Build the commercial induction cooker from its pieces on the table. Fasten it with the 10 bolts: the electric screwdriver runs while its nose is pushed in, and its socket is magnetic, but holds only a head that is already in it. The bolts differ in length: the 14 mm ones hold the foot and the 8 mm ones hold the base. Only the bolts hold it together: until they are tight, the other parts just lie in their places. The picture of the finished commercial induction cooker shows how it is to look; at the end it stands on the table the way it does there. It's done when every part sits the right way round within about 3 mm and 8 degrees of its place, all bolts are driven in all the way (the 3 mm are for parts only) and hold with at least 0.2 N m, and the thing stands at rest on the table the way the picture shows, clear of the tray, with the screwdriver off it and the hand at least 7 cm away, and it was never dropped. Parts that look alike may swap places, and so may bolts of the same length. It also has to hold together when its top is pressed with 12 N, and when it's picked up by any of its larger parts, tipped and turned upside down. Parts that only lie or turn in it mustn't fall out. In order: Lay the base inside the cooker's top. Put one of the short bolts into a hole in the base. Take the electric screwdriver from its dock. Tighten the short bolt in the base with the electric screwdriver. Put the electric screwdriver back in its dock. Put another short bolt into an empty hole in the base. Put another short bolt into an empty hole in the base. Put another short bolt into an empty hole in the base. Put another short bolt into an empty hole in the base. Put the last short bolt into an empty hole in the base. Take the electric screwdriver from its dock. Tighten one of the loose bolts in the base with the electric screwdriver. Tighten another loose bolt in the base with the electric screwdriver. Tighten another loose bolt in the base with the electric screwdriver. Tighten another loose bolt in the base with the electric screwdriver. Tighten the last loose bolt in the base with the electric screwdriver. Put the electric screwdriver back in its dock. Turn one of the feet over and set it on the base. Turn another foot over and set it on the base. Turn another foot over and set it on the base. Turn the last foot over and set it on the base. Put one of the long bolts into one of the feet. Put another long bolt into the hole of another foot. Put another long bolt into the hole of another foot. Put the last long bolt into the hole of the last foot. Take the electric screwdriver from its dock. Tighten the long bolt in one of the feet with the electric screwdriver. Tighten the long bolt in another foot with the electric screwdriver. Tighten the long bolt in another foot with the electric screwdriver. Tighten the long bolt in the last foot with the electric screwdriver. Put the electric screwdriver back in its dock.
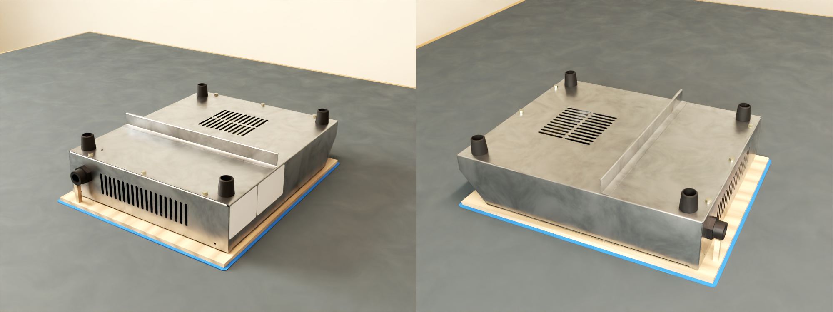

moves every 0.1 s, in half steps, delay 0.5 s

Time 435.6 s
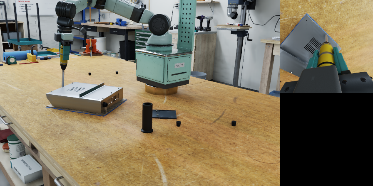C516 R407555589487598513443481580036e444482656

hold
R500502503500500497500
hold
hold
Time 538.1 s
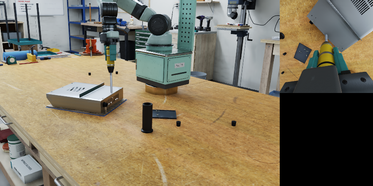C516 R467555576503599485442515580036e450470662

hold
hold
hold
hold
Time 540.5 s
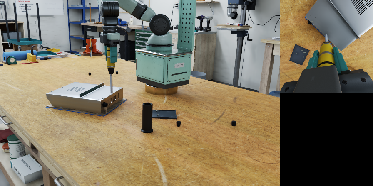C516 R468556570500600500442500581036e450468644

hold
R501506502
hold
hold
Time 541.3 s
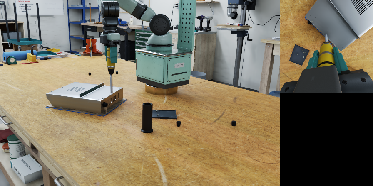C516 R468556570500600501442500581036e450468644

hold
hold
R501508502
hold
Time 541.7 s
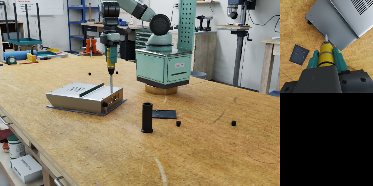C516 R468556570500600500442500581036e450468644

hold
hold
hold
R500506500
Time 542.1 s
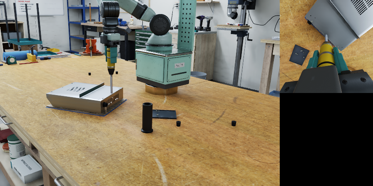C516 R468556570500600500442500581036e450468644

hold
hold
hold
hold
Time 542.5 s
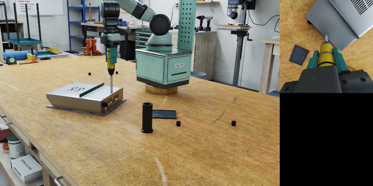C516 R468556570500600500442500581036e450468644

hold
hold
hold
hold
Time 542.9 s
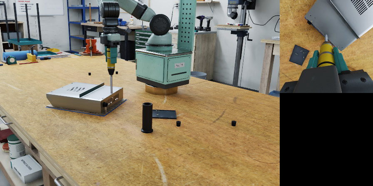C516 R468557570500600501442500581036e450469644

hold
hold
hold
hold
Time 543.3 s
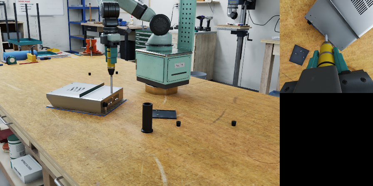C516 R468557570500600501441500581036e450469644

hold
hold
hold
hold
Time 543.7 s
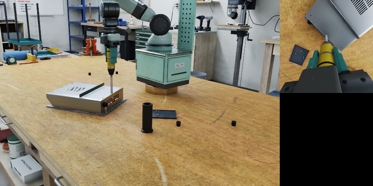C516 R468557570500600501442500581036e450469644

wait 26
R500502500
R500498500
R500486500
R502470499
R512454483500496500500
R527444453500492500500
R541448430500486500500e511494436
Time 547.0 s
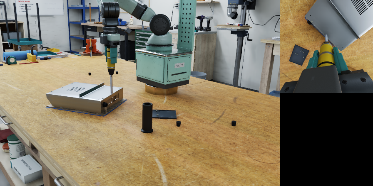C516 R468556570500600501442500581036e450468644

R550460418500482500500
R556472413500480500500
R555480411498480501500
R557486410497480500500
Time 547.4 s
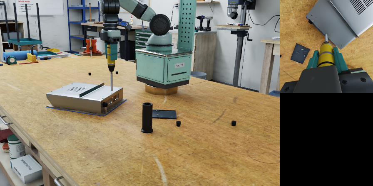C516 R470550568500600501440500580036e453465641

R556488413499480498500
R556490413500480500500
R554490413498480501500
R553492408498480501500
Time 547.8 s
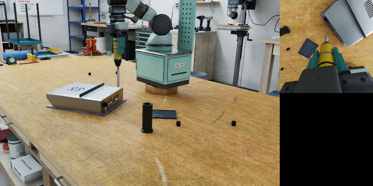C516 R479543553500600501432499573036e455466628

R551498409500480500500
R554500410500480500500
R550500415500482500500
R543500428497484500500
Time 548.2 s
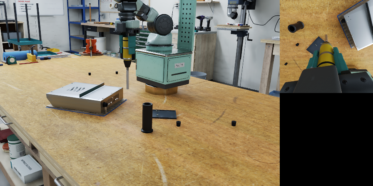C516 R490540535501600501422500563036e461469609

R536504442498488501500
R525506458498492501500
R517506474500494500500
R507506487
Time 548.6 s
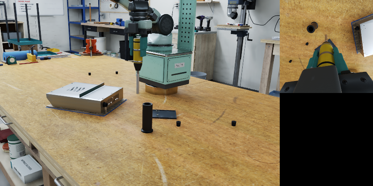C516 R501540516500600501414500551036e471475590

hold
R499498498
hold
hold
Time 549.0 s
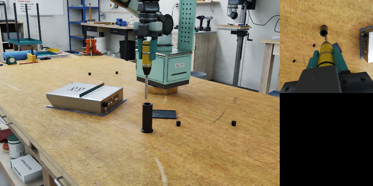C516 R509541503500600501409500542036e481481579

hold
hold
hold
hold
hold
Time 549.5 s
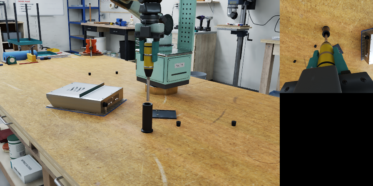C516 R510542501500600501409500541036e483482578

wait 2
R500504500
R499514498
R499530498
R500544500
R500556500
R499562498
R499560498
R500558500
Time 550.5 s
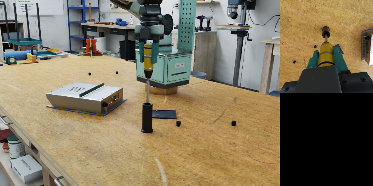C516 R510545501500600501409500541036e482483577

R500546500
R498540501
R500526500
R500518500
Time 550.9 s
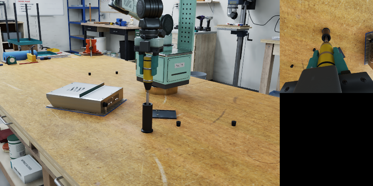C516 R510556501500600501409500541036e481488576

hold
R500500500
hold
hold
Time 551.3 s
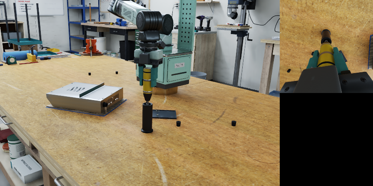C516 R510566501500600501409500541036e480493575

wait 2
R500500500
R500502500
R501506502
R501508502
R500508500
R500508500
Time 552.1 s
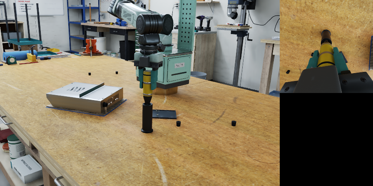C516 R510568501500600501409500541036e480494575

R500508500
R501508502
R500504500
R500502500
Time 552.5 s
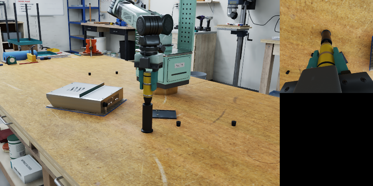C516 R510569501500600501409500541036e480495575

R500502500
R500504500
R500498500
hold
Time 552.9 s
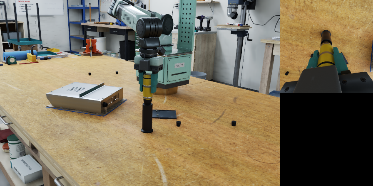C516 R510571501500600501409500541036e480496574

hold
hold
hold
hold
hold
hold
R500500500500500500524
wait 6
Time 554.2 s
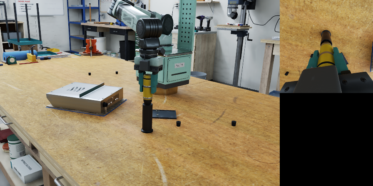C516 R510571501500600501409500541038e479496574

R500496500
R500488500
R498474501
R498458501
R498442501
R499432498
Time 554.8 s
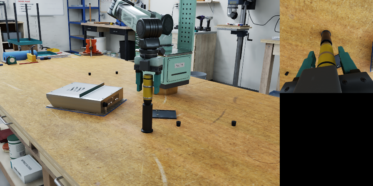C516 R510571501500600501409500541060e479496574

R500428500
R500430500
R500440500
R500452500
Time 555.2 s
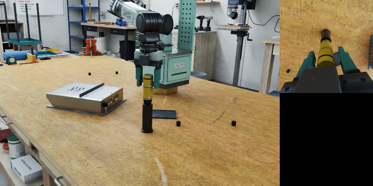C516 R510565501500600501409500541060e479493575

R502466499
R502480499
hold
hold
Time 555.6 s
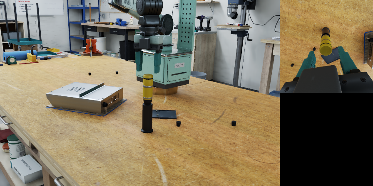C516 R509550501500600501409500541060e481486577

hold
hold
hold
hold
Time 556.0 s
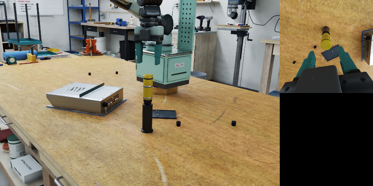C516 R510544501500600501409500541060e482483577

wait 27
R500500500500500500488
R504500505
R513502513
R530508522500502500500
R547516531499504498500
R565528538499506498500
R576542542500508500500
R578558535500508500500
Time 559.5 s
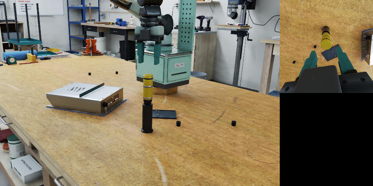C516 R511544502500600501409500541048e482482578

R570570524500506500500
R559582514500506500500
R549590505
R540598499499504498500
